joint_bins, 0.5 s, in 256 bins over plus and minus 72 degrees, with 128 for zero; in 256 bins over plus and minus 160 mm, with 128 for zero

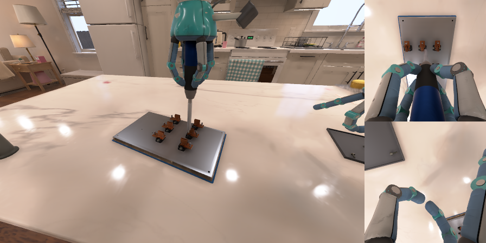R joints 28 60 -19 107 78 -99 -61, 411 -359 92, -3 21 -98, -11 97 21, 6, tips 0 -10 111, 97 0 108, 0 9 111, -96 0 109. L joints 91 25 -72 86 -88 91 -77, 445 10 186, -1 0 -100, -91 -41 1, 23, tips 0 20 121, 17 0 122, 0 -17 121, -19 0 122. Torso joints 412. Base. Camera 166 7 262, 83 7 -56, 8 -100 0

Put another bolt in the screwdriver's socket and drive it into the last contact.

126 133 122 123 111 130 165 12 128 128 128 128 128 128 128 128 128 128 128 128 128 128 128 128 128 128 128 18 128 128 128 128 128 128 128 128 128 128 128 128 128 128 128 128
